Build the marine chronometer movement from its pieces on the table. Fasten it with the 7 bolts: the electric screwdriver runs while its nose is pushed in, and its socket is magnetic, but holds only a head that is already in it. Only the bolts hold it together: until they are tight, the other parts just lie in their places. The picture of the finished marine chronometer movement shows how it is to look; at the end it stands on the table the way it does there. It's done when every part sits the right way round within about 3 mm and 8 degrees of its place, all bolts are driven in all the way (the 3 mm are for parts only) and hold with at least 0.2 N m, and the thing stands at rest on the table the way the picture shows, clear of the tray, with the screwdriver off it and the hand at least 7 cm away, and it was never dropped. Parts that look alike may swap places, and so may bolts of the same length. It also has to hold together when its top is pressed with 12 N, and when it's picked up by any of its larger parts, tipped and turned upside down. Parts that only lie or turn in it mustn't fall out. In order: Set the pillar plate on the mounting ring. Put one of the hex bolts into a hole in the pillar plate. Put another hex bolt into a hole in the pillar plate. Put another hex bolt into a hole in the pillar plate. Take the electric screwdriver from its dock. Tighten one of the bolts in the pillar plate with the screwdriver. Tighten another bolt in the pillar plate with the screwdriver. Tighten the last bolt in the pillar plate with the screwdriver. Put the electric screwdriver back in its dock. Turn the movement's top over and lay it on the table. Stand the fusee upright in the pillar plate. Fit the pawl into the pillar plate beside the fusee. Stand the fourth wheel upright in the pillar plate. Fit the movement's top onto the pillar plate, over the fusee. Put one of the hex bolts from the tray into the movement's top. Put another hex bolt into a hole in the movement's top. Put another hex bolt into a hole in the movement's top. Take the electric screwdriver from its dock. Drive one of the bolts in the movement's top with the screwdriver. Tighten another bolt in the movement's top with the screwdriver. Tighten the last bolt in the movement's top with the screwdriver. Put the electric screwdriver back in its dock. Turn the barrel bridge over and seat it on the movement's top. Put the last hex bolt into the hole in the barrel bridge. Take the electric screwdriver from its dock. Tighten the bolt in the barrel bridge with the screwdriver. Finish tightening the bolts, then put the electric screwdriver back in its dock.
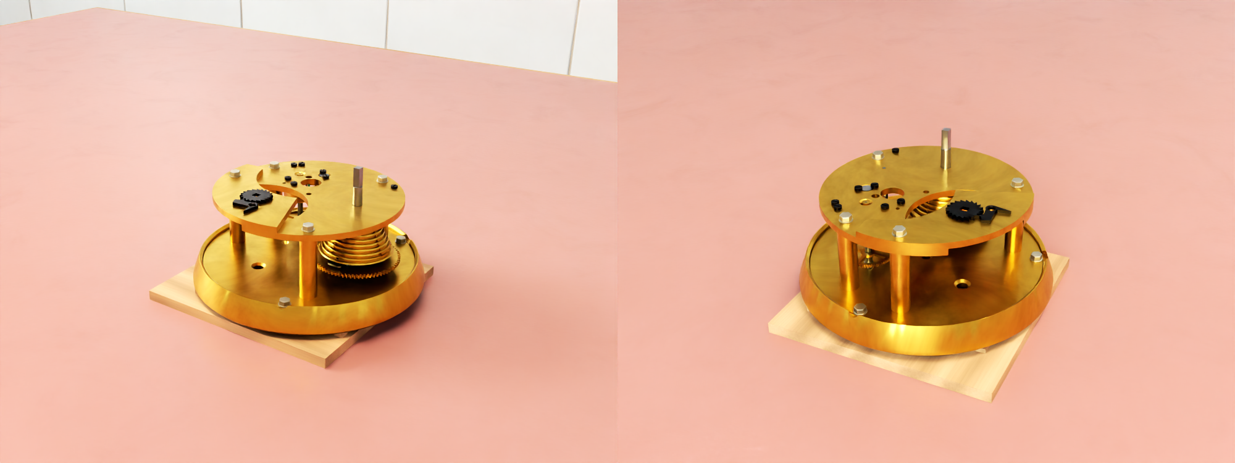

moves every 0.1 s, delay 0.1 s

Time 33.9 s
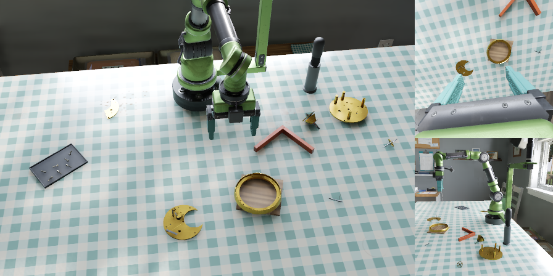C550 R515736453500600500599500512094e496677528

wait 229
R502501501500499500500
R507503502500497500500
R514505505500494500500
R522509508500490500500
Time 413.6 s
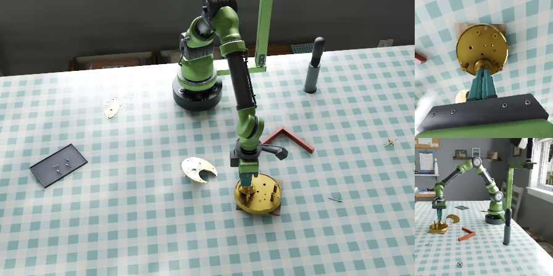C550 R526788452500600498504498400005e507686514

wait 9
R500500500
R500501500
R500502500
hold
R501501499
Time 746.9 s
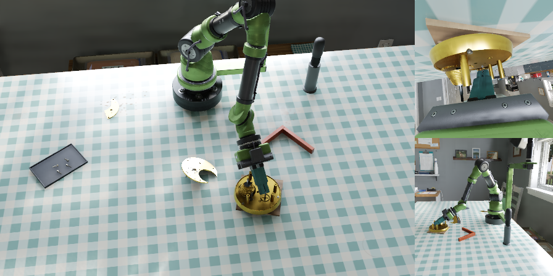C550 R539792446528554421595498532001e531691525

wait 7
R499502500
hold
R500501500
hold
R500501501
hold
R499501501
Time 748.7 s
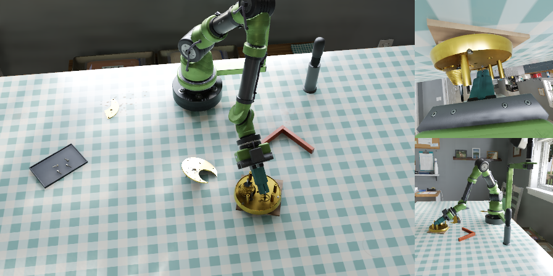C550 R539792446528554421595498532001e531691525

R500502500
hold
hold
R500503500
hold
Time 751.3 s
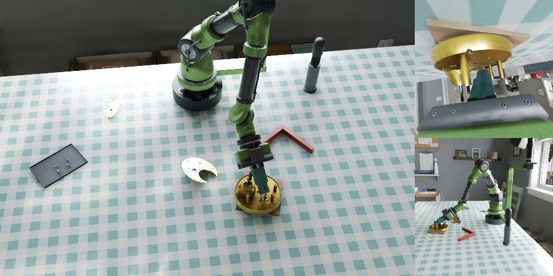C550 R539792446528554421595498532002e531691525

hold
R500502500
hold
R500503500
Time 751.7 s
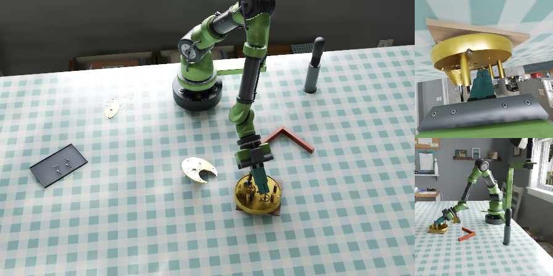C550 R539792446528554421595498532002e531691525

hold
hold
hold
hold
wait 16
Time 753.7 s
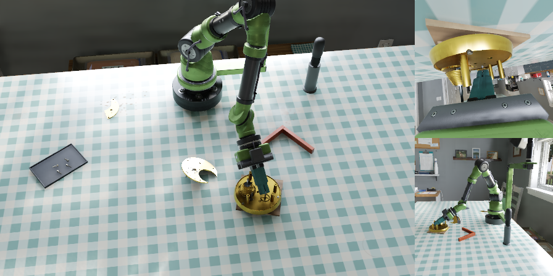C550 R539792446528554420595498532002e531692525

hold
hold
hold
hold
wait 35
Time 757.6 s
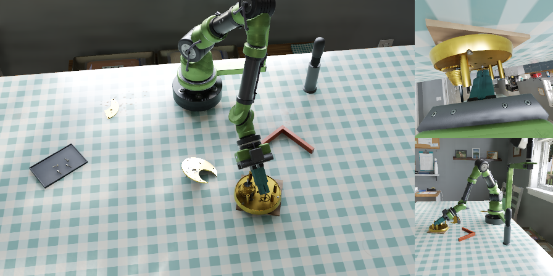C550 R539792446528554421595498532002e531692525

hold
hold
hold
hold
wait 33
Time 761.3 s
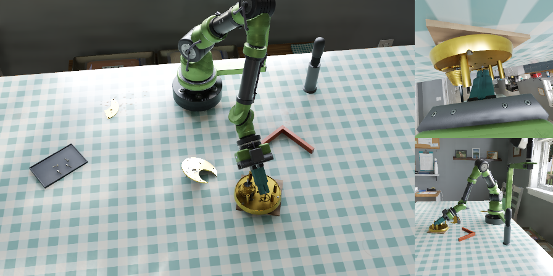C550 R539792446528554421595498532002e531692525

hold
hold
hold
hold
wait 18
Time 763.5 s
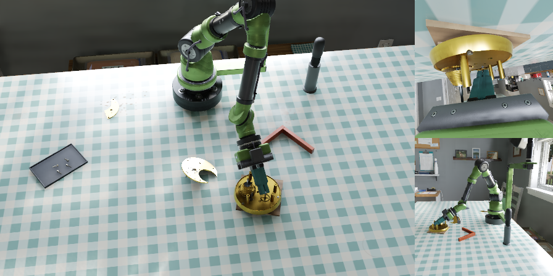C550 R539792446528554421595498532002e531692525

hold
hold
hold
hold
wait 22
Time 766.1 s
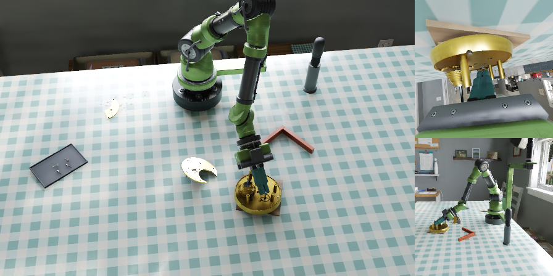C550 R539792446528554421595498532002e531692525

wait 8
R500502500501500500509
hold
hold
R500501500500500500509
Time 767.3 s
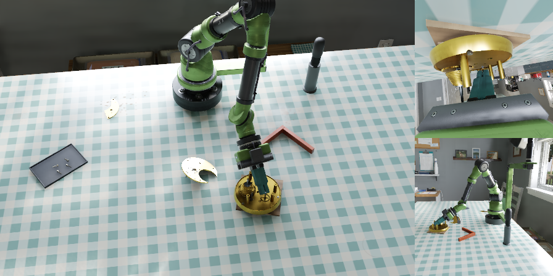C550 R539792446528554421595498532002e531692525

R500500499500500500509
hold
R500499499
hold
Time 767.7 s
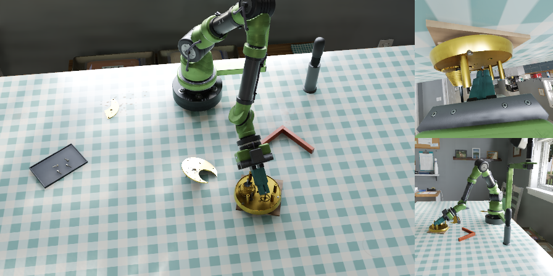C550 R539792446528554421595498532003e531692525

R500499500500500500514
R500500500500500500506
R500500500500500500497
hold
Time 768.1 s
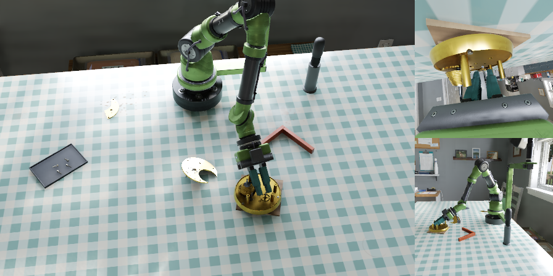C550 R539792446528554421595498532017e531691525

hold
R500500500500500500497
hold
R500500501500500500497
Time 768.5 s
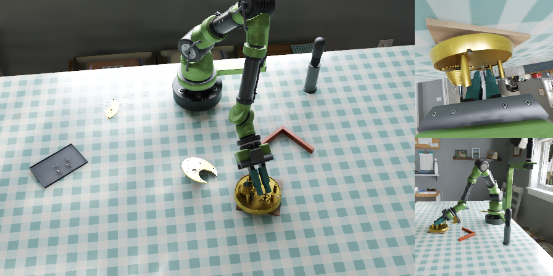C550 R539792445528554421595498532013e531691525

R499499502
R498496505
R497494509500500500497
R497493510
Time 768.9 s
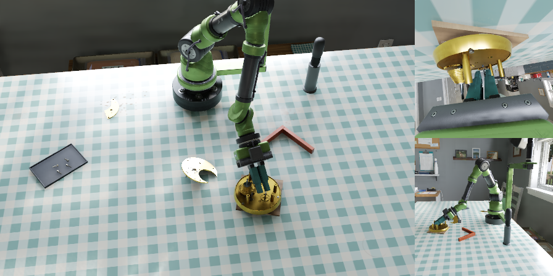C550 R538791447528554421595498532010e530690525

R496493510
R497494509500500500509
R497496507
R499497504500500500505
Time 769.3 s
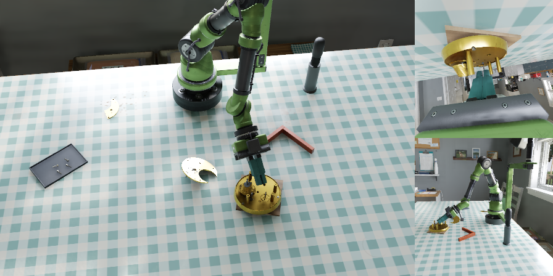C550 R537788452528554421595497532004e527687529

hold
R500500500
hold
hold
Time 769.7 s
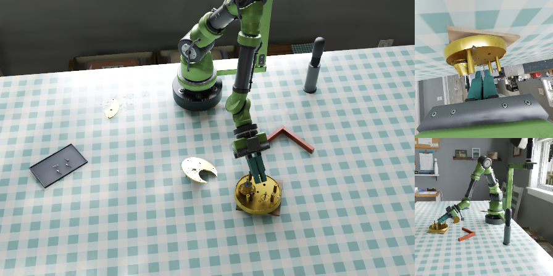C550 R537788452528554421595498532007e526686530

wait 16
R500499500
R500494500501501499500
R500488500503502498519
R500478500506503497500
R500468499509504496500
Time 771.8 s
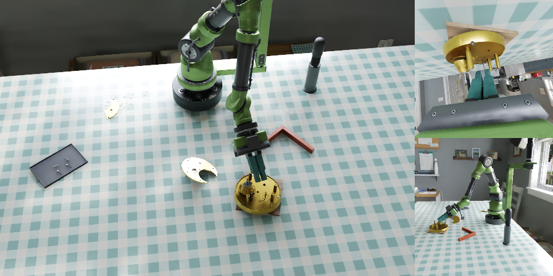C550 R537784452528556422595495530007e520681534

R500461499511506494500
R501459499512507493500
R501461499513508493500
R501465499514509493500
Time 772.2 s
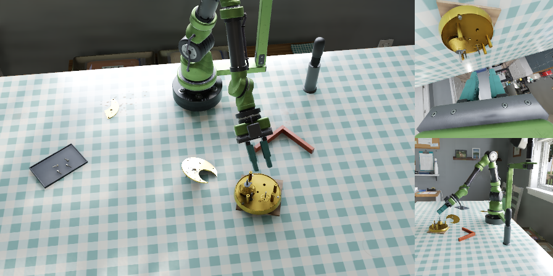C550 R537769452527565429596483521026e506675542

R500469500515510493500
R499472500515511493500
R500475500514511493500
R500477500513512494500
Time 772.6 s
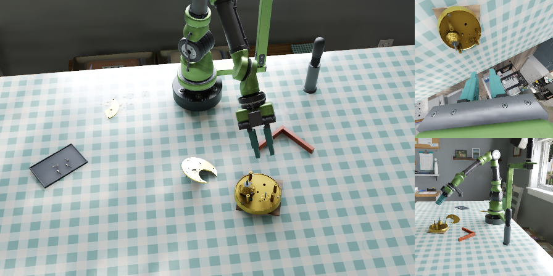C550 R537755451525576440596471502026e496672548

R501479500513513494500
R501481500513513494500
R500483500513513495500
R500484500512513496500
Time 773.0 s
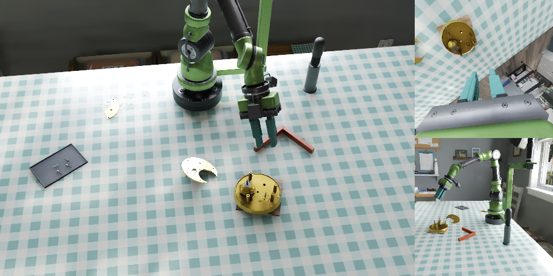C550 R537745451522586453590464475026e497673547

R500486500512513496500
R501487499512514496500
R501487499511515496500
R500488499511515497500
